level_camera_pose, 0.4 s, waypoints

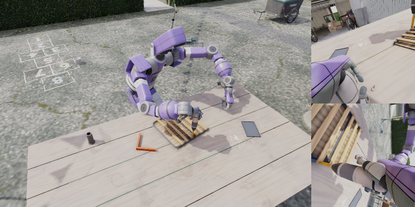R 287 874 867, 75 64 -17, 3 23 97, 0, tips 71 93 79, 21 34 81, 5 36 71, -12 43 47. L 526 1035 1166, -30 95 -8, -28 0 96, 4, tips 18 -33 106, 18 -61 108, 6 -44 75, -10 -40 66. Base. Camera 1063, -1 64 76, 100 1 0
R572718467575564483503523597000t500500500i500500500m500500500r500500500 L632759542470595492472500596004t500500500i500500500m500500500r500500500 B500500500

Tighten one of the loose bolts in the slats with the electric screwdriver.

R572720467575564483503523597000t493503502i500499494m501502493r499503499
